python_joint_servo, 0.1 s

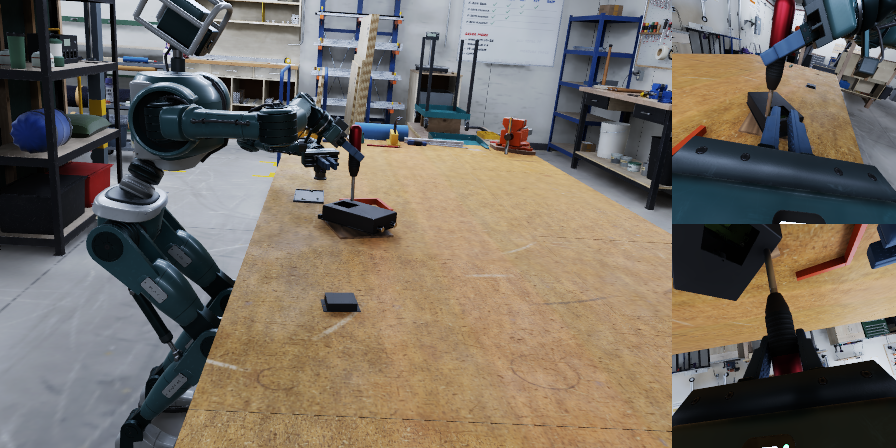R joints 95 28 -88 114 -136 80 -100, 535 -30 192, 78 13 -61, -17 99 0, 33. L joints 37 54 -51 113 -47 24 -74, 463 65 136, 34 -94 -5, -94 -34 -3, 12. Torso joints 269. Base. Camera 429 -1713 511, 3 95 -30, 100 -1 6
right.servo_j([1.650, 0.486, -1.539, 1.984, -2.372, 1.399, -1.748])
right.gripper.move(0.033)
left.servo_j([0.641, 0.938, -0.884, 1.971, -0.812, 0.415, -1.294])
left.gripper.move(0.012)
torso.move(0.269)
base.move(0.000, 0.000, 0.000)

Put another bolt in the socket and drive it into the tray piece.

right.servo_j([1.644, 0.485, -1.543, 1.980, -2.364, 1.396, -1.750])
right.gripper.move(0.000)
left.servo_j([0.647, 0.942, -0.889, 1.971, -0.816, 0.415, -1.289])
